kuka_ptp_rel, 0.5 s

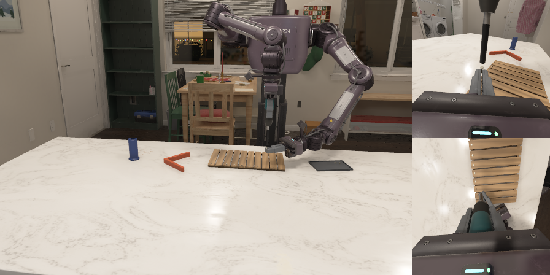R joints 106 11 -116 81 -70 19 70, 527 -37 987, 0 0 -100, -100 0 0, 33. L joints 52 28 -118 68 42 21 -109, 523 -29 837, 42 -90 -10, -91 -42 0, 2. Torso joints 777. Base. Camera 1772 -85 1273, -94 -15 -30, -16 99 0

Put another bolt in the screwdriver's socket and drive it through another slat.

R: PTP_REL {A1 -0.51, A2 -0.05, A3 -0.15, A4 -0.06, A5 0.34, A6 -0.43, A7 0.07}
R: GRIP(0.0)
L: PTP_REL {A1 0.14, A2 0.10, A3 -0.02, A4 0.20, A5 -0.08, A6 -0.07, A7 -0.01}
L: GRIP(4.8)
